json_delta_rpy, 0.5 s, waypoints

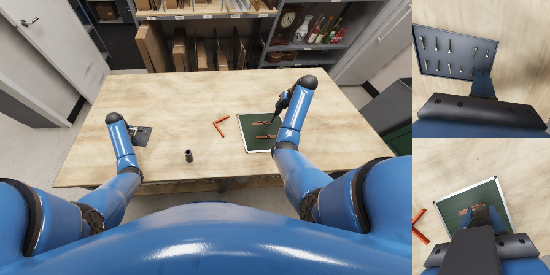R 652 -477 176, 34 -6 -94, -17 -99 0, 37. L 545 424 15, -1 1 -100, -99 14 1, 2. Base. Camera 98 -4 773, 52 -3 -86, -6 -100 0

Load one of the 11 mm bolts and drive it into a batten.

{"right": {"position": {"x": 1.3, "y": 0.0, "z": 0.4}, "rotation": {"roll": 0.0, "pitch": 0.2, "yaw": 0.0}, "grip": 0.29}, "left": {"position": {"x": -0.2, "y": 0.1, "z": -1.5}, "rotation": {"roll": 0.1, "pitch": 0.0, "yaw": 0.0}, "grip": 0.00}, "base": {"forward": 0.0, "left": 0.2, "turn_left": 0.0}}
